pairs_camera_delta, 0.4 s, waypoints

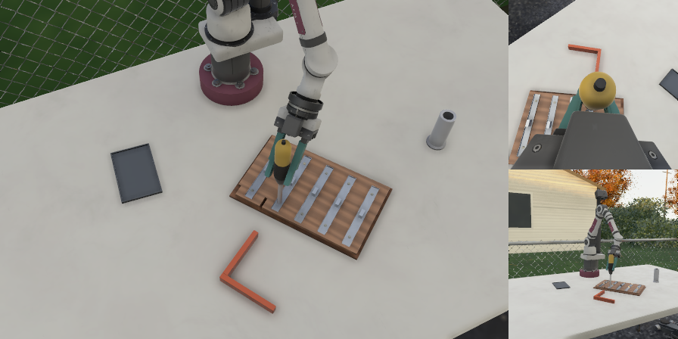R 51 12 1108, -30 89 35, -87 -41 28, 33. Camera 1071, 0 -56 -83

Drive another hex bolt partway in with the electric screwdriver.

position x=+0 y=+1 z=+1 rotation rx=+0.5 ry=+0.4 rz=-0.1 grip=-33
